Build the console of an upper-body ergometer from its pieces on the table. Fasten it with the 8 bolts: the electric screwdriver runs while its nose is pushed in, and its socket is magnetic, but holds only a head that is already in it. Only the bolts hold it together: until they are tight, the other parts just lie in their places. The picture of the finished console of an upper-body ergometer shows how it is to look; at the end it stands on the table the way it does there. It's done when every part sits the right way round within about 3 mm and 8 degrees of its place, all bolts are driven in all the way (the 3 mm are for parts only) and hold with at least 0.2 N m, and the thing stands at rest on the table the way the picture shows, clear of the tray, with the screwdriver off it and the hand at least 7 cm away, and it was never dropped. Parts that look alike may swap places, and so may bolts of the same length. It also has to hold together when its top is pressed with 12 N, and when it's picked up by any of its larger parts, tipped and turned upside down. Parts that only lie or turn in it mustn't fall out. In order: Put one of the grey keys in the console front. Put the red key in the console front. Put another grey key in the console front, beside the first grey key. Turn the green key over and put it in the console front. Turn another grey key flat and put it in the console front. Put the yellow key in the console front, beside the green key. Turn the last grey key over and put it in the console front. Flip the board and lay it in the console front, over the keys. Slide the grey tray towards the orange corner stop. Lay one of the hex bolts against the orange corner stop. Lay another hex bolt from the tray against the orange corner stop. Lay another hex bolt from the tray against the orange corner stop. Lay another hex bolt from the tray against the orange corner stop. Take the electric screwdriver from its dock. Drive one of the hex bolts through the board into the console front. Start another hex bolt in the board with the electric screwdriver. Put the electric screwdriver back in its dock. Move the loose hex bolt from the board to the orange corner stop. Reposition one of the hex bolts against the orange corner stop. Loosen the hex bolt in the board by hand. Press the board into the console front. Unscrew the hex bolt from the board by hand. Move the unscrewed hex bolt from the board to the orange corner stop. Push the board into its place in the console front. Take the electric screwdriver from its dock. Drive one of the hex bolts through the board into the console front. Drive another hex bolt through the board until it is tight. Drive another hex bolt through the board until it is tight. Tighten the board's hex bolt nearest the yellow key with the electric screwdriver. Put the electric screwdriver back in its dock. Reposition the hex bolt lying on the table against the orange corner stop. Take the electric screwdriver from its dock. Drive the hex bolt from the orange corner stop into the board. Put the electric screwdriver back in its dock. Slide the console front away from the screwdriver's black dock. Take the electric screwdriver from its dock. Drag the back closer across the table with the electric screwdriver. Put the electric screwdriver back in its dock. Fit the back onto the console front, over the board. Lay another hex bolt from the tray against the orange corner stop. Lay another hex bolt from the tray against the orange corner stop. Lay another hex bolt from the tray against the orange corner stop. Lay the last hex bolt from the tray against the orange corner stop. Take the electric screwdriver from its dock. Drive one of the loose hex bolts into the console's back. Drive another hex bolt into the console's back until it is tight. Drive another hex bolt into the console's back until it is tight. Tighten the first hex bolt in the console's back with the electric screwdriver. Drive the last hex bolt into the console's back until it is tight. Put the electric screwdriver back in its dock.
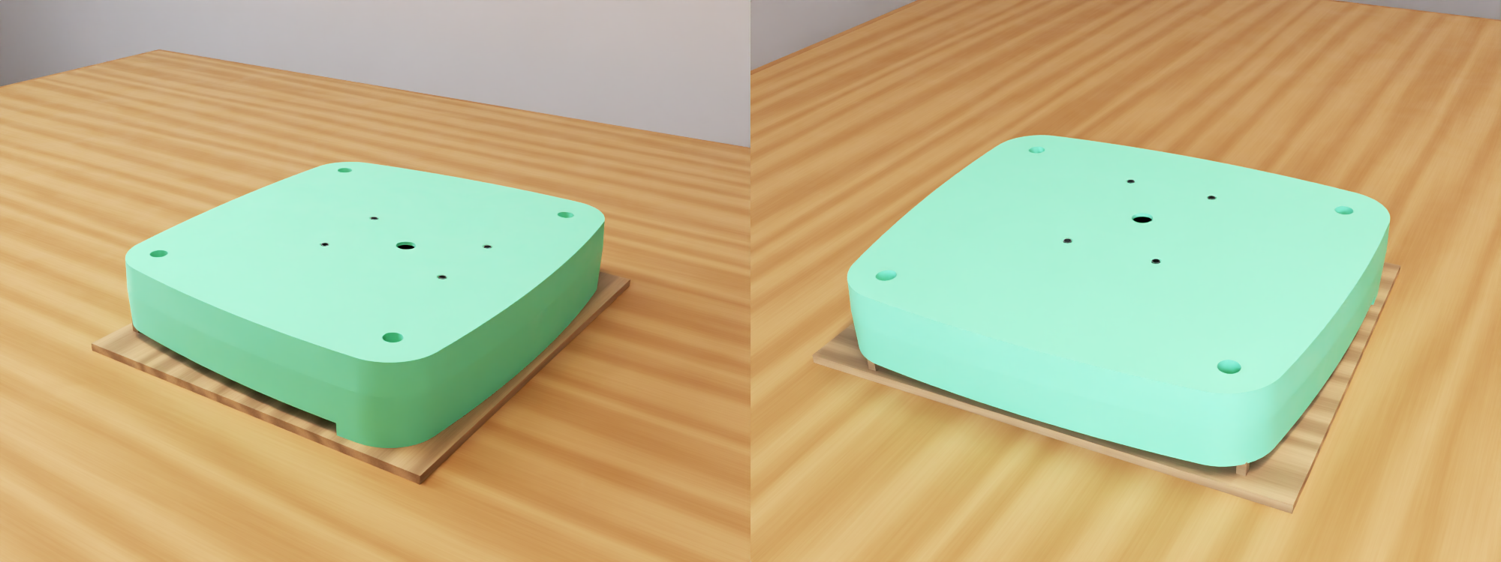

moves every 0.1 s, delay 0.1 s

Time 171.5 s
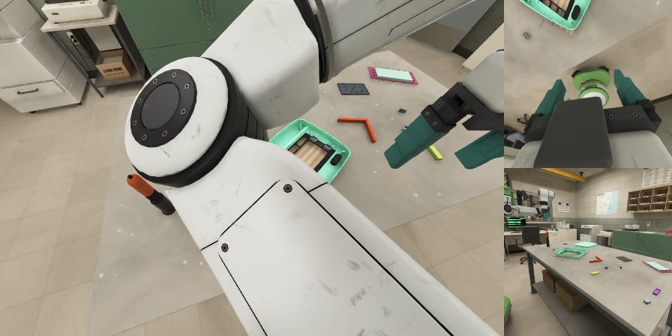C558 R564552286500600500600500498094e491530278 E500558

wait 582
R500496500
R500489500
R500481500e500481500
R500478499
R500481500e499479499
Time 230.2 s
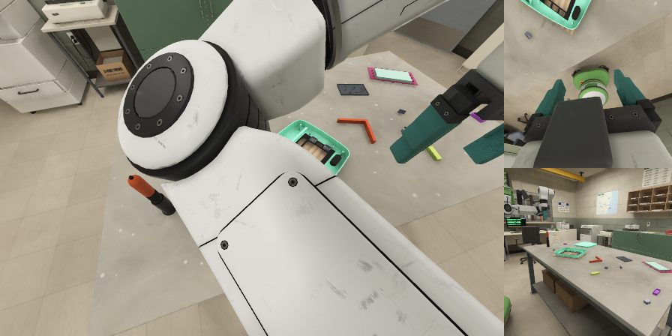C558 R564546286500600500600500498094e491524278 E500558

R500490500
hold
hold
hold
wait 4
B500500509
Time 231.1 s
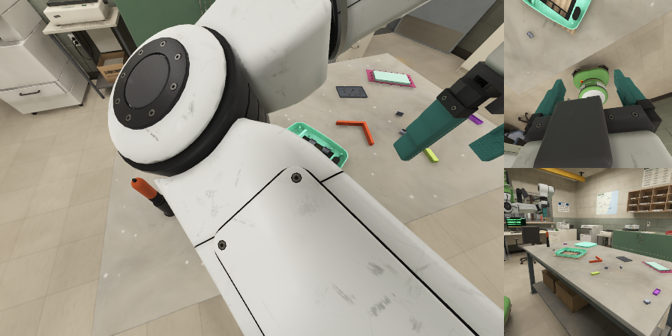C559 R565544285500600500600500500094e491522276 E500558

B500500524
B500500540
B500500553
B500500561
B500500563
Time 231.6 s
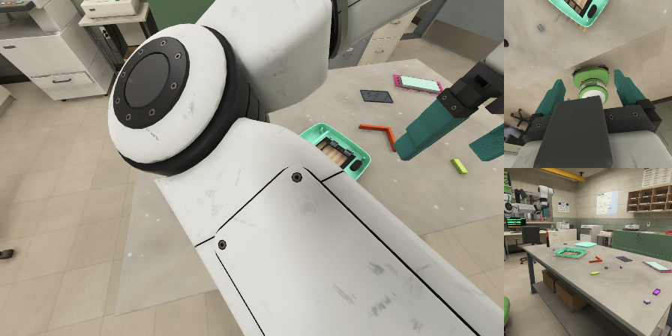C558 R560545286500600500600500502094e487523275 E500558

B500500558
B500500548
B500500533
B500500515
hold
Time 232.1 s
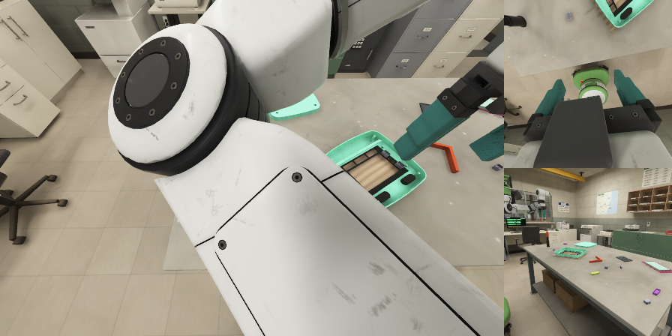C559 R560546285500600500600500501094e487524275 E500558

hold
hold
hold
hold
hold
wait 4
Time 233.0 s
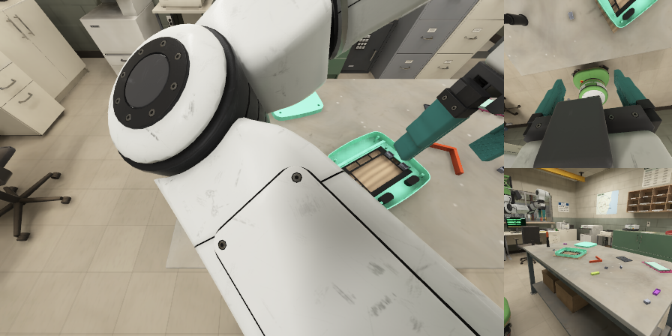C558 R565547286500600500600500500094e492524277 E500558

R500500500
R498500501
R498500502
R498500501
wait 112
R499501501
R500510507503500500500
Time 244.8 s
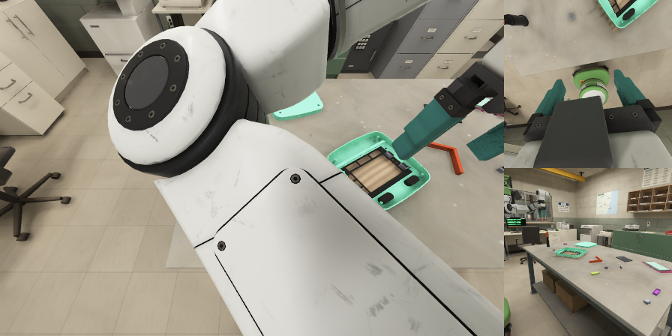C558 R565547286500600500600500500094e492525277 E500558

R500520515507500500500
R501531523510500500500e494516495
R500538529512500500500e490514491
R495540531514500500500e486514487
R500499500501500500500
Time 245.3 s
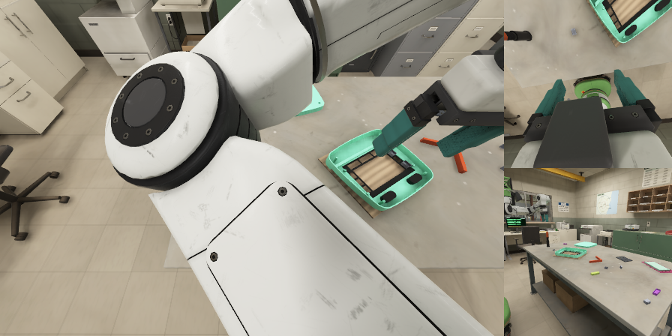C558 R563552294500599510600500499094e487526277 E500558

hold
hold
R500499500
hold
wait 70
Re504509503
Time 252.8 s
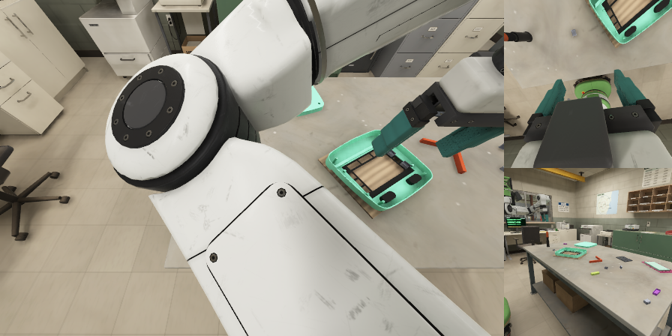C558 R563555292500599511600500499094e488528274 E500558

Re506515505
hold
hold
hold
hold
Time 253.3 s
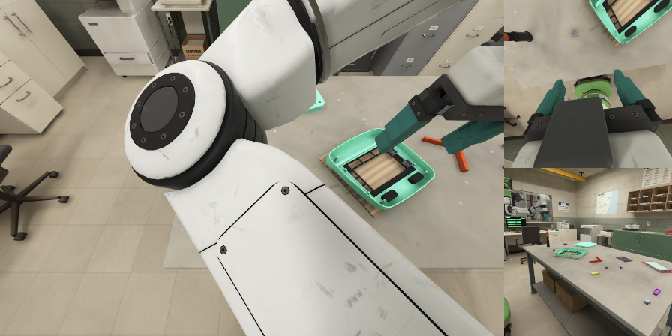C558 R563551295500599511600500500094e489528278 E500558

hold
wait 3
R507500502500500498500e502496502
R519499506502500496500e506494505
R532499511503501493500e510487508
R542498515504502490500e512476508
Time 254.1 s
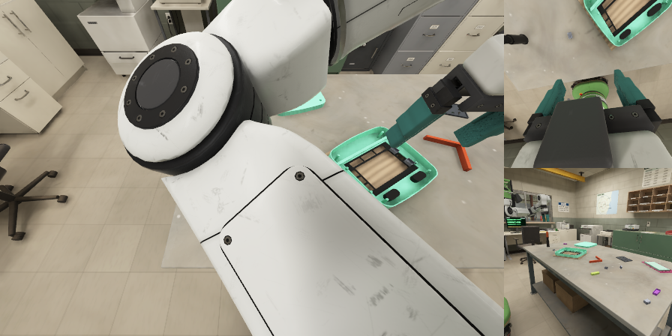C558 R571550293504599512600496499094e493525275 E500558

R548498518505501489500e513471508
R549499518506501488500e518485512
R549498520506501488500
R547497523506501488500
R543499528508501489500
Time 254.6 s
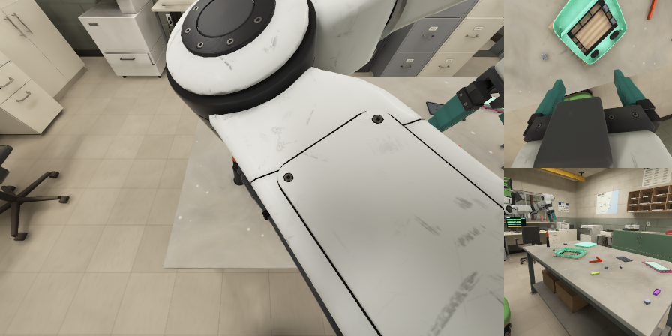C558 R594551308525594522597475496094e501520287 E500558

R538498533509501490500
R533498538510500492500
R528500542511500494500
R523500544512499495500
R519500547512499496500
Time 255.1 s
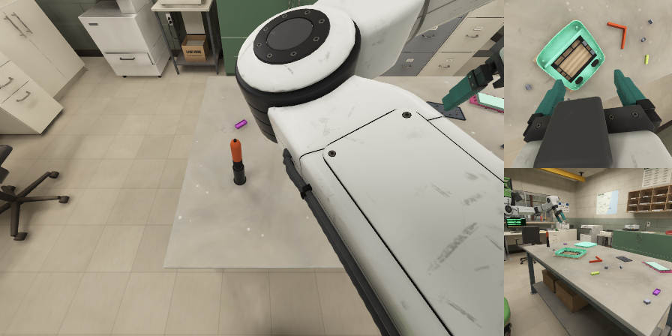C558 R610550328537585538593465490094e511524292 E500558

R517500550512498497500
R515500552512498497500e515504506
R515499550512498497500
R515498547511499497500
R513499539510499498500e514503504
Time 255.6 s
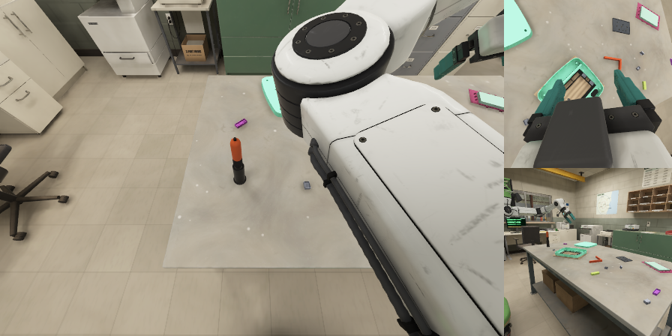C558 R618549351539575553592463486094e518525294 E500558

R508500529508499498500
R505500517505499499500
hold
hold
R499499500
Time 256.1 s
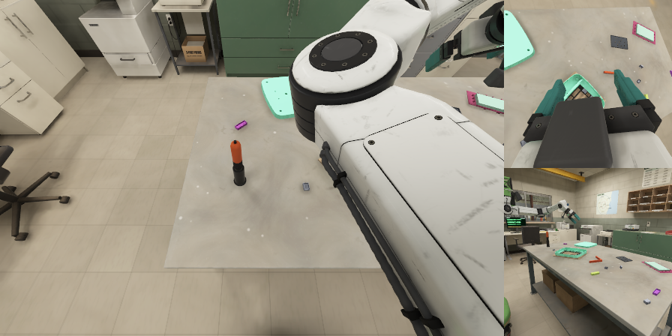C558 R622553358540569560591462483094e524531293 E500558

hold
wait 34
Re503511500
Re508526500
R501500500e512536499
Re516539498
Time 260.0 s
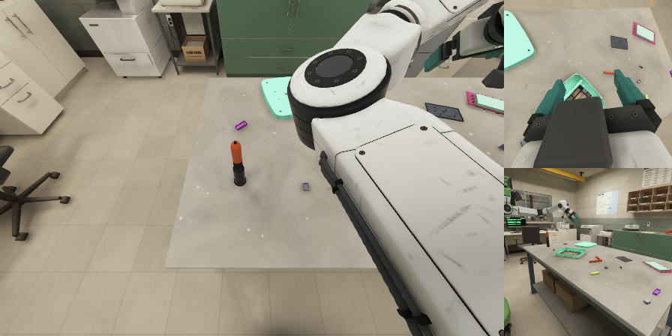C558 R622553358540569560591462483094e525536293 E500558

Re518537497
Re520535496
Re521533495
Re523531494
Re525529493
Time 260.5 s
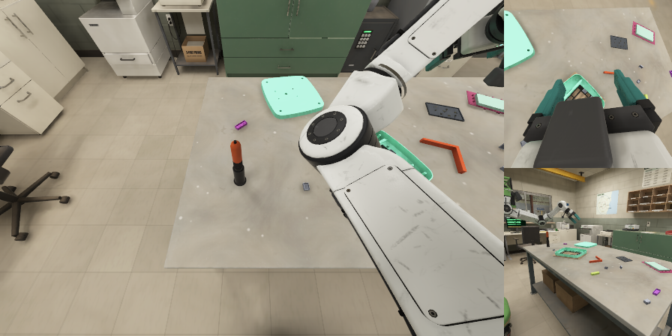C558 R622553358540569560591462483094e535554291 E500558

Re526527492
Re527525491
Re527522490
Re528520490
Re529518490
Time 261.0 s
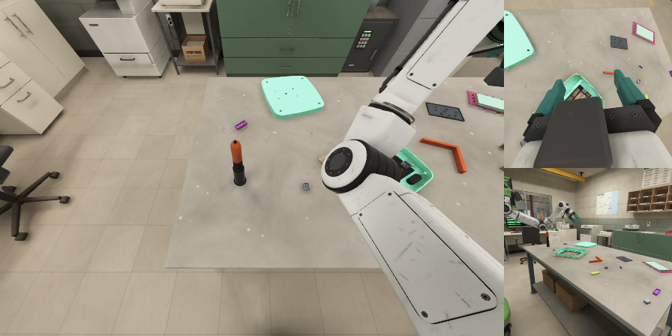C558 R622552358540569560591462483094e551570286 E500558

Re529516489
Re529513489
Re529512488
Re523509491
hold
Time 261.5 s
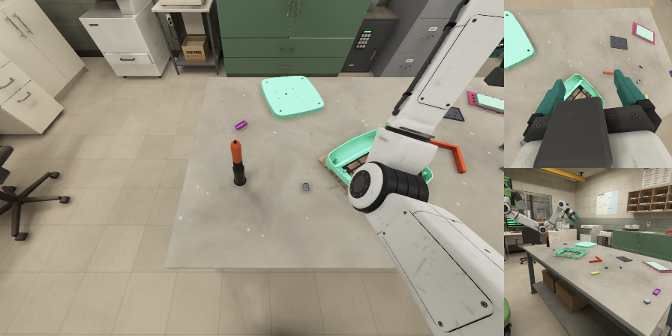C558 R622553358540569560591462483094e566576281 E500558

hold
hold
hold
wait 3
R500498500
R499494502501499499500
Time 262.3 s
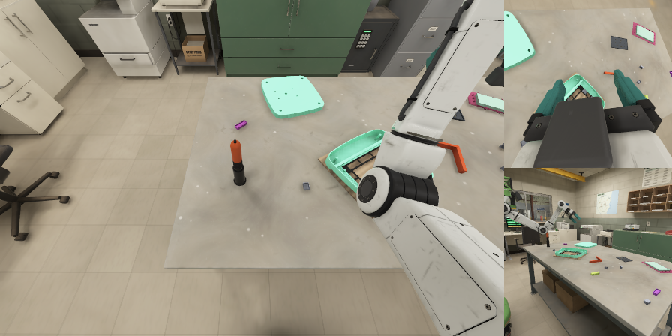C558 R622552358540569560591462483094e566576281 E500558

R498487504502497497500e506498499
R497479507504495496500
R497472509505493494500e514493500
R494466511506490493500e517492500
R492462512506489491500e521490500
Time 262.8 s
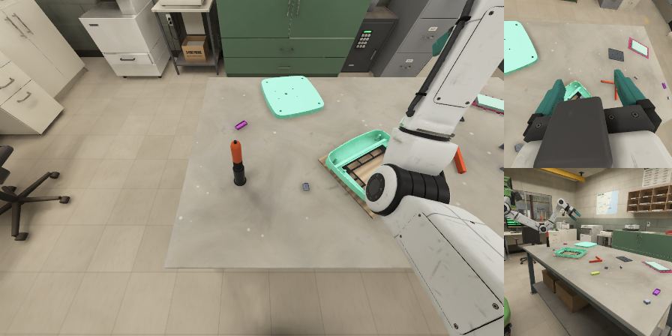C558 R621541362539561569589455490094e572573281 E500558

R488457513506487489500e522488500
R484455512506486487500e525486499
R481456511506484486500e528485497
R476459511504483485500e530484495
R472465510502482484500e533483493
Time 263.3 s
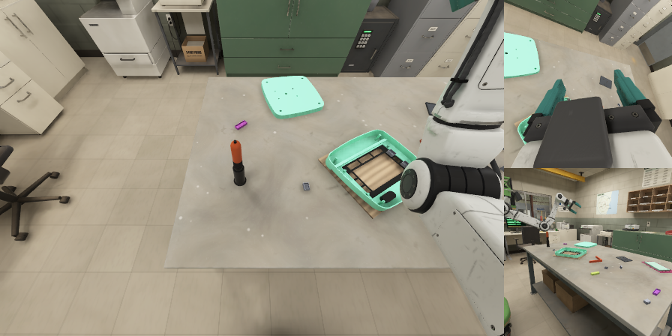C558 R612519369532546583576436506094e585566280 E500558

R469472508500481483500e534483490
R467483506498480482500e535483487
R465494504496480482500e536482484
R463506502493480484500e535480483
R459516500490480486500e533476484
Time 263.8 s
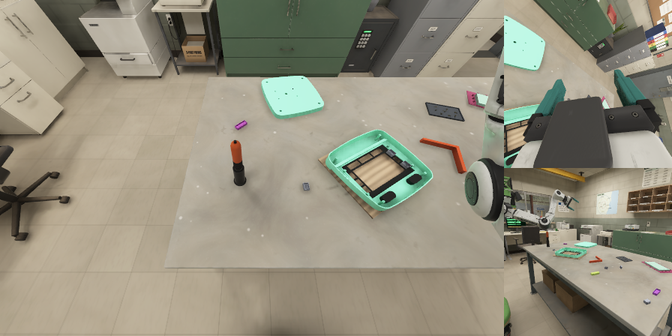C558 R594512372516543589546417532094e603556274 E500558

R456526497487481489500e531472484
R457536492485483491500e528470485
R463545486482486493500e526468484
R472554481479489495500e524469484
R483559475478492496500e521469483
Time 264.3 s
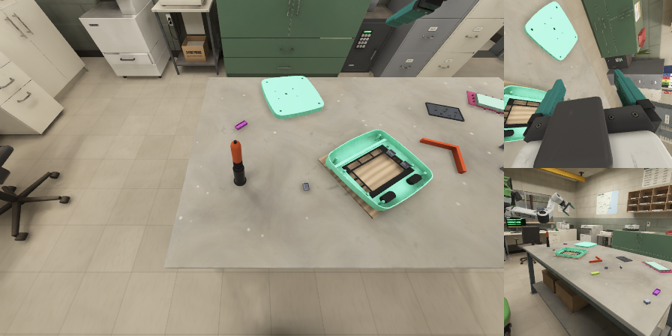C558 R574532367502565576520426564094e617541266 E500558

R493561470478494496500e519472482
R502558466478497497500e517473482
R508557464478500498500e515477483
R512549464480501499500e512477485
R514543465482502499500e510481486
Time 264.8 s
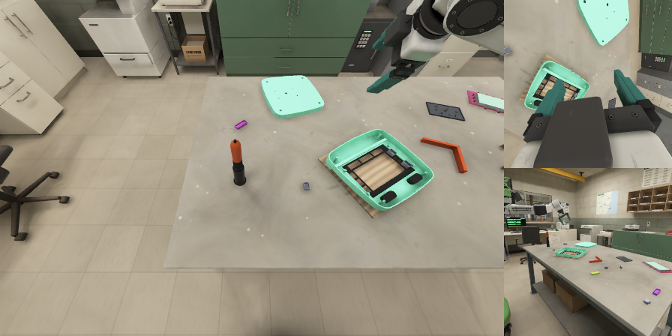C558 R574560353503589546514454588094e624526260 E500558

R514535468484503499500e508482488
R512531472487503499500e506488490
R511521478490503499500e504491492
R507510485494502500500
R503506492496501500500
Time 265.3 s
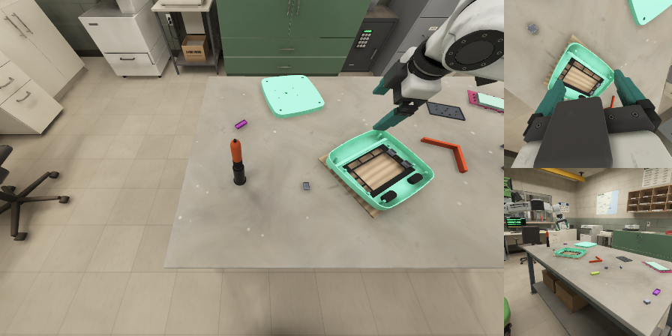C558 R580573340506596527517472594094e627520255 E500558

R501502497e500497500
hold
hold
hold
hold
E488499
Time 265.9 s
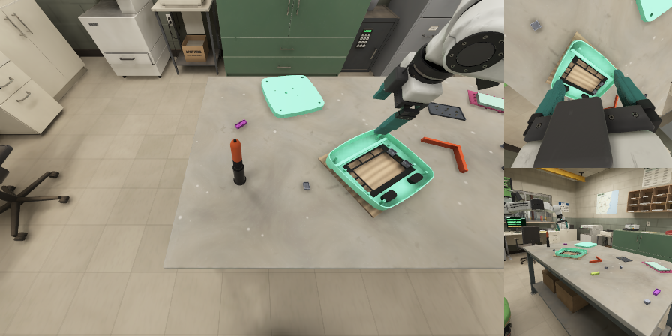C558 R581574339506597525518474595094e627519255 E500558

E464496
E437494
E424493
E434494
hold
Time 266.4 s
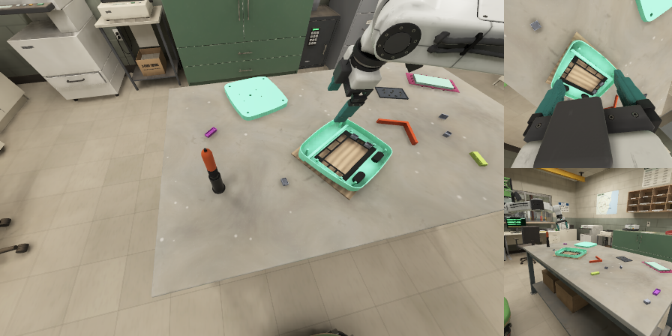C558 R556576352500597526497474597094e621521280 E484556

hold
hold
hold
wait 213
R499502499500501501460
R496509494499507501460
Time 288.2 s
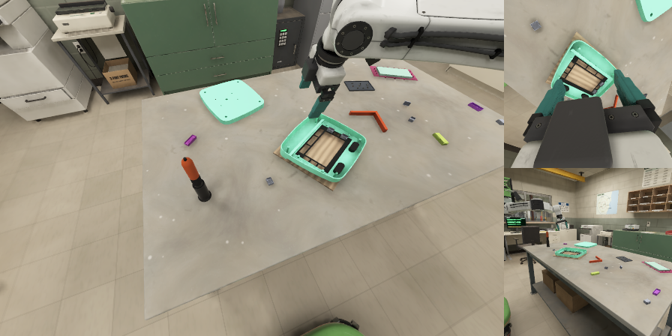C556 R540575358497597526484474595094e614520295 E480556

R492519489497513502460
R486529484496520504500
R483536482495524505460
R483539480494526505465e490525507
R484539479494526504500
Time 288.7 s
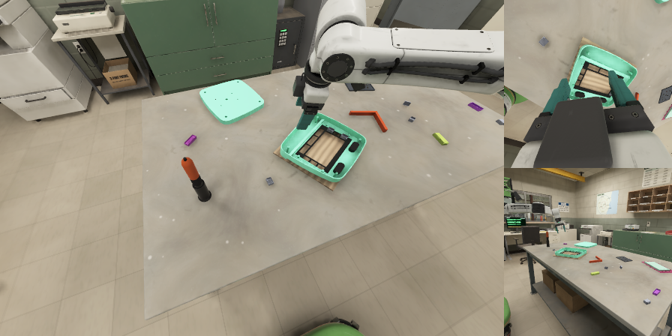C556 R534589351498598520516481597065e610531297 E480556

R485538478494526504500
R485538479495526504500
R485538479495527503500
R483538479495527502500e486529502
R483538478495527501500
